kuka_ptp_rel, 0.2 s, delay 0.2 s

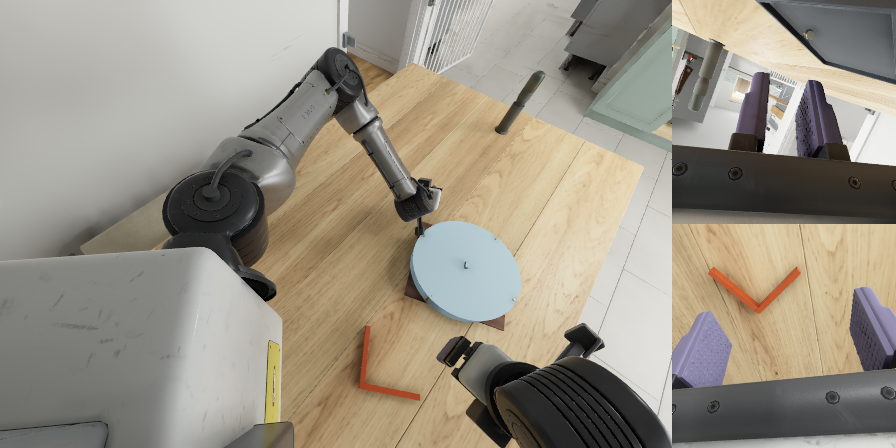R joints 84 14 -78 123 81 -98 67, 362 38 274, 13 11 -98, 64 -77 0, 94. L joints 81 69 -123 109 13 -75 -37, 476 514 60, 53 62 -58, -84 48 -25, 24. Torso joints 554. Base. Camera 165 66 686, 4 49 -87, 100 -8 0

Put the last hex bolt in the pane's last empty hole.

L: PTP_REL {A1 -0.30, A2 -0.73, A3 -1.14, A4 -0.53, A5 -1.69, A6 -0.47, A7 -2.95}
